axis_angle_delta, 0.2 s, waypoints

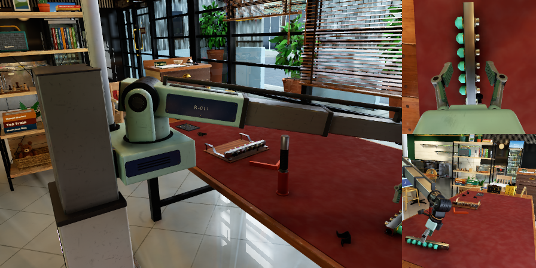R 711 -502 52, -42 -6 -90, -12 99 -1, 70. Base. Camera -271 -912 593, 47 83 -31, 86 -50 -4

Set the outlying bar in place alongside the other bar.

position: 0.0 0.0 -0.1; rotation: -0.17 -0.90 -0.41 0.1
base: 0.0 0.0 0.0
